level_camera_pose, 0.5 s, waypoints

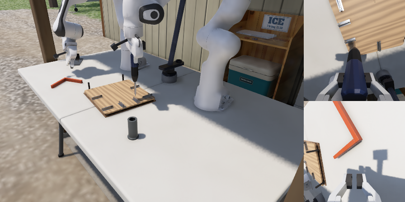R -522 512 1406, 16 81 -57, -47 57 67, 8. L -84 346 1052, -1 100 0, -30 0 95, 33. Camera 587, 0 48 88, 100 0 0
R369628602516581443453557567008 L479586513499600500470500595033

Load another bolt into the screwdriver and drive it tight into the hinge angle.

R363632629509593464501536593018 L479587513500600500470500595000
